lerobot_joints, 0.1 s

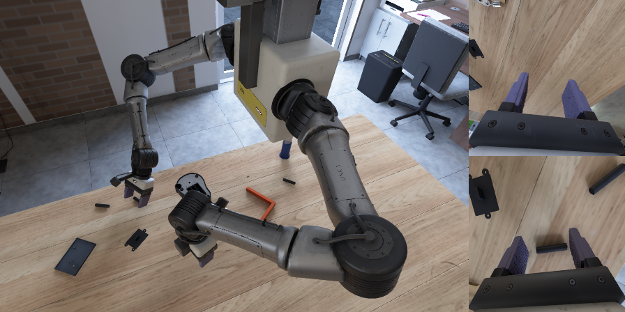R joints 76 20 -121 92 36 -40 74, 533 -37 795, 44 27 -86, 53 -85 0, 66. L joints 110 71 -122 125 88 -76 71, 401 350 1018, 0 0 -100, -32 95 0, 55. Torso joints 382. Base. Camera 454 663 1701, -29 -61 -73, -91 41 2
{"right_j1.pos": 75.6, "right_j2.pos": 20.4, "right_j3.pos": -120.7, "right_j4.pos": 91.7, "right_j5.pos": 35.6, "right_j6.pos": -40.3, "right_j7.pos": 73.9, "right_grip.pos": 70, "left_j1.pos": 110.0, "left_j2.pos": 71.2, "left_j3.pos": -122.1, "left_j4.pos": 124.8, "left_j5.pos": 87.7, "left_j6.pos": -75.5, "left_j7.pos": 70.6, "left_grip.pos": 59, "t1.pos": 381.6, "forward.pos": 0.0, "left.pos": 0.0, "turn_left.pos": 0.0}

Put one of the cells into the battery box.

{"right_j1.pos": 76.0, "right_j2.pos": 21.0, "right_j3.pos": -121.7, "right_j4.pos": 92.7, "right_j5.pos": 37.9, "right_j6.pos": -40.7, "right_j7.pos": 72.7, "right_grip.pos": 66, "left_j1.pos": 110.0, "left_j2.pos": 71.2, "left_j3.pos": -122.1, "left_j4.pos": 124.8, "left_j5.pos": 87.7, "left_j6.pos": -75.5, "left_j7.pos": 70.7, "left_grip.pos": 59, "t1.pos": 381.6, "forward.pos": -0.2, "left.pos": 0.0, "turn_left.pos": 0.0}
